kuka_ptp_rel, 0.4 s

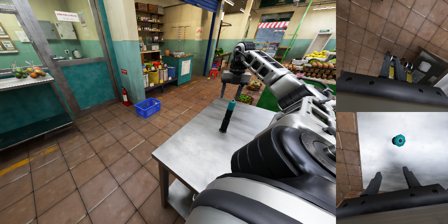R joints 109 100 -84 72 -101 113 -143, 238 -669 1040, 0 1 -100, -92 -39 0, 57. L joints 109 63 -95 113 -77 98 -116, 390 270 1034, 0 0 -100, 23 -97 0, 12. Torso joints 397. Base. Head -47 33. Camera 101 -65 1290, 57 -61 -54, -73 -68 0

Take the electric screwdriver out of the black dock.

R: PTP_REL {A1 -1.46, A2 -3.35, A3 3.74, A4 -14.40, A5 -5.97, A6 -1.25, A7 -8.08}
L: PTP_REL {A1 0.02, A2 0.06, A3 0.01, A4 0.05, A5 0.01, A6 0.00, A7 0.00}
